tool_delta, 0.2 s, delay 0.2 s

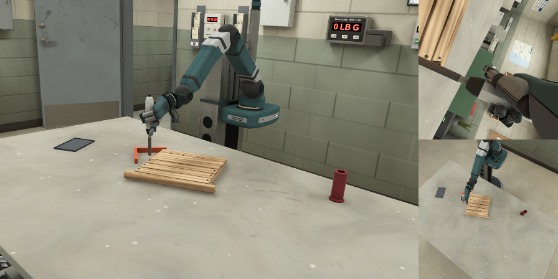R -241 327 1234, -90 34 -25, 22 -12 -97, 0, tips 65 96 79, 21 32 68, 4 34 59. Base. Camera 501, 2 29 96, 100 -6 0

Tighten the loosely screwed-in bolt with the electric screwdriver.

R503500500t499500501i501502495m500505495 B500500500
